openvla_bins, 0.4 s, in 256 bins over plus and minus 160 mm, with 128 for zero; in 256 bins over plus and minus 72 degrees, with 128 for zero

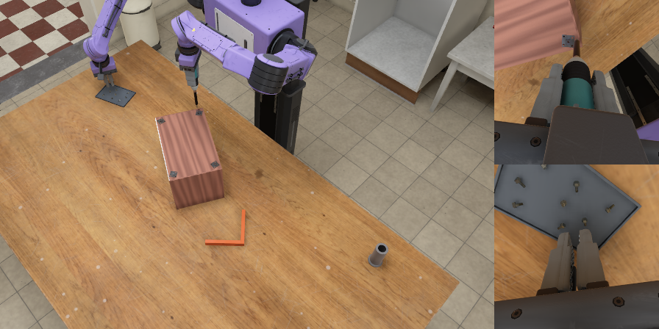R -590 -352 1872, -2 50 86, -94 28 -18, 9. L -183 -292 1480, 0 58 81, 18 -80 58, 31. Base. Camera 2122, 0 -59 -81

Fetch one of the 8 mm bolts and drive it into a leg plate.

124 129 134 128 128 129 26 128 128 128 128 128 128 0 128 128 128
